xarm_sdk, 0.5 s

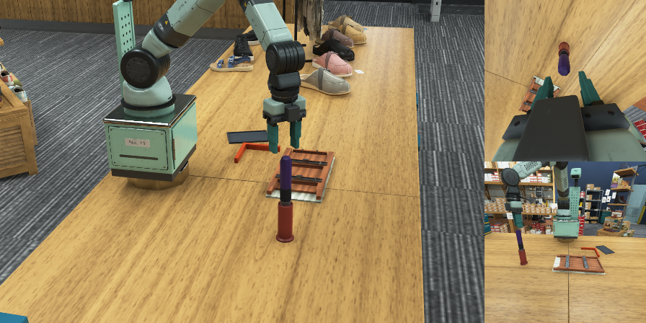R 450 -271 267, 0 0 -100, -76 -65 0, 52. Camera 688 -1697 901, -21 88 -43, 97 23 -1
arm.set_servo_cartesian([449.7, -271.5, 267.4, -179.9, 0.0, -49.4])
arm.set_gripper_position(466)

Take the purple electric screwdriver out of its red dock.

arm.set_servo_cartesian([456.1, -276.8, 201.1, -179.9, 0.1, -61.9])
